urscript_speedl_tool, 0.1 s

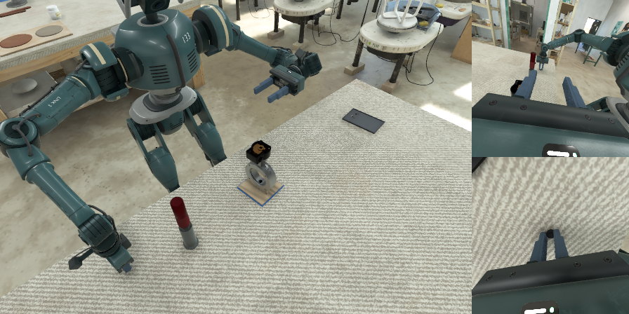R -368 817 351, 0 100 0, -75 0 66, 15. L 61 520 751, -78 9 -63, -63 1 78, 52. Base. Camera 836, -4 73 69, 100 5 0

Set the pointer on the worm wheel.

speedl(in_tool([0.000, 0.000, 0.000, 0.00, 0.00, 0.00]), a=5) # right
rq_move(221) # right
speedl(in_tool([0.000, 0.000, 0.000, 0.00, 0.00, 0.00]), a=5) # left
rq_move(134) # left
set_base([0.000, 0.000, 0.00])
